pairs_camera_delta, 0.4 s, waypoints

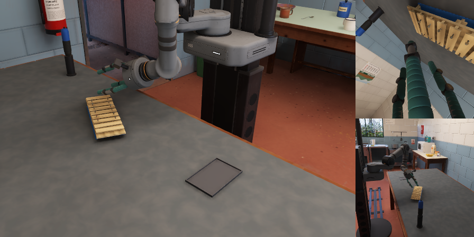R -264 -130 1203, -79 12 60, 34 90 28, 70. Base. Camera 612, 1 -87 -49

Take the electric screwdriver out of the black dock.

position x=-34 y=-53 z=+28 rotation rx=-8.1 ry=+29.2 rz=+7.9 grip=+1
